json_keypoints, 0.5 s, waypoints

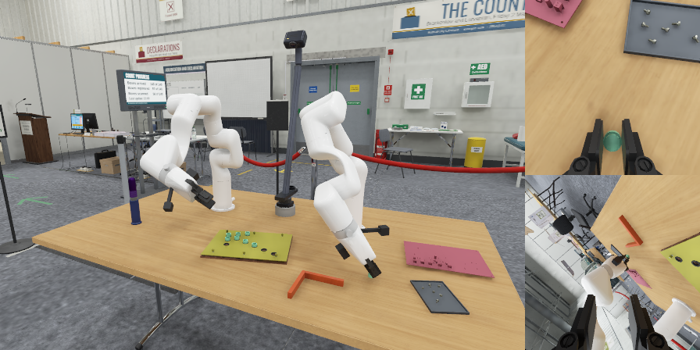R 576 -41 237, 2 91 -40, -64 -30 -71, 34. L 442 470 47, -29 49 -83, 86 51 0, 19. Camera 1371 569 547, -87 -44 -23, -45 89 -1
{"right": {"points": [573.7, -150.3, 285.8, 593.4, -32.5, 256.2, 559.0, -48.6, 218.1]}, "left": {"points": [476.1, 411.2, 146.3, 458.5, 479.4, 47.3, 425.2, 459.9, 47.3]}}

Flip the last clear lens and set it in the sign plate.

{"right": {"points": [573.7, -150.3, 285.9, 593.4, -32.5, 256.3, 559.0, -48.6, 218.2]}, "left": {"points": [509.5, 333.0, 247.2, 487.8, 336.4, 128.2, 464.8, 318.9, 135.7]}}
